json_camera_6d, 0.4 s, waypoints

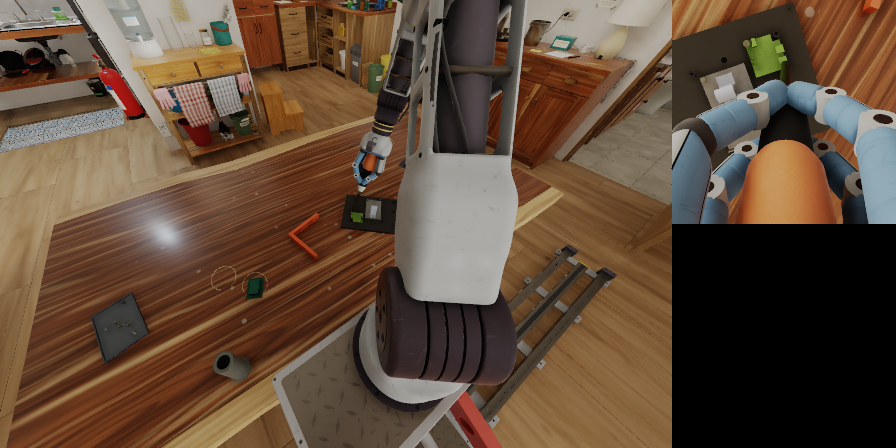R 96 -151 745, -24 79 57, -89 -41 19, 0, tips 20 -4 146, 18 9 146, -18 7 146, -18 -6 146. Base. Head -34 50. Camera 1376, 0 -64 -77
{"arm": {"position": [0.096, -0.151, 0.745], "rotation": [-0.384, 0.457, -0.802, -0.891, -0.410, 0.193], "gripper": 0.000, "thumb": [0.020, -0.004, 0.146], "index": [0.018, 0.009, 0.146], "middle": [-0.018, 0.007, 0.146], "ring": [-0.018, -0.006, 0.146]}, "base": [0.000, 0.000, 0.000], "head": [-0.595, 0.873]}

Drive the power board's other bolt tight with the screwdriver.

{"arm": {"position": [0.094, -0.149, 0.744], "rotation": [-0.390, 0.475, -0.789, -0.893, -0.404, 0.198], "gripper": 0.000, "thumb": [0.018, 0.008, 0.140], "index": [0.018, -0.008, 0.138], "middle": [-0.018, -0.010, 0.137], "ring": [-0.018, 0.010, 0.138]}, "base": [0.000, 0.000, 0.000], "head": [-0.583, 0.873]}
